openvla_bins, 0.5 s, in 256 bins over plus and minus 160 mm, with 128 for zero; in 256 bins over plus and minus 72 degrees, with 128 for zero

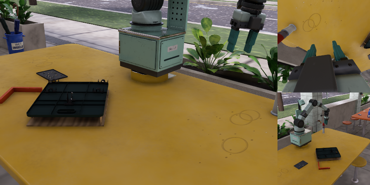R 345 -152 946, -14 88 45, -96 -1 -27, 58. Camera 479, 2 -92 -39

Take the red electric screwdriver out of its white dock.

197 131 134 127 91 103 156
